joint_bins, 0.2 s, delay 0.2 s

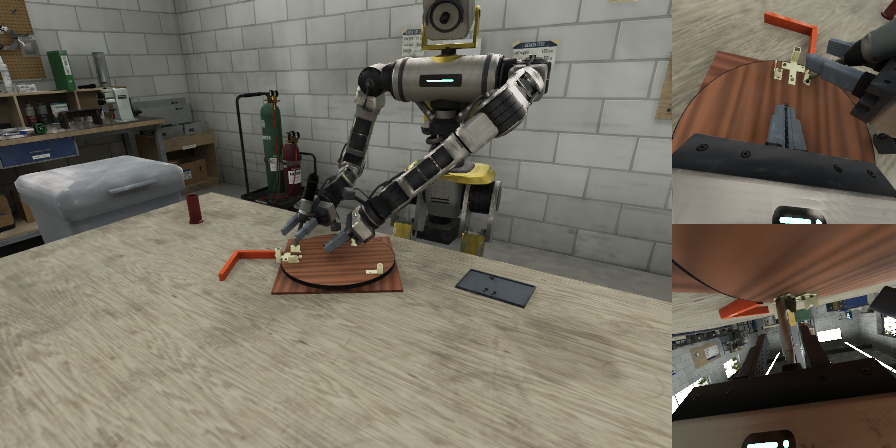R joints -7 20 -17 106 -34 -39 -124, 500 -260 73, 92 -18 -35, 19 98 -1, 44. L joints 82 -2 -131 71 -11 -8 -67, 496 -150 52, 35 -70 -62, -90 -44 -1, 2. Torso joints 435. Base. Camera 1280 328 481, -80 -47 -37, -49 87 -4

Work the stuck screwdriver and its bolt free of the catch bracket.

128 128 128 128 128 128 128 102 128 128 128 128 128 128 128 0 128 128 128 128
